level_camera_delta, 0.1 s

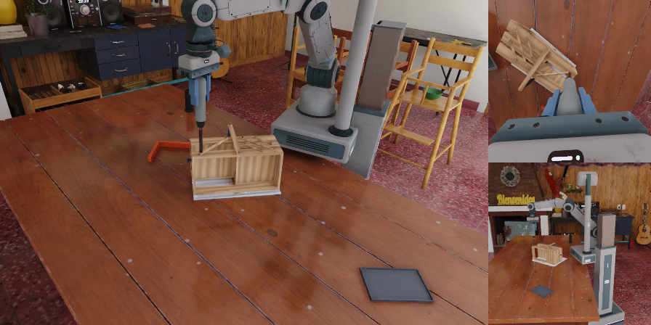R -105 351 907, -1 100 0, -58 0 -81, 34. Base. Camera 679, 2 52 85, 100 -4 0

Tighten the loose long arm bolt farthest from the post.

R500504500500500500466 B500500500
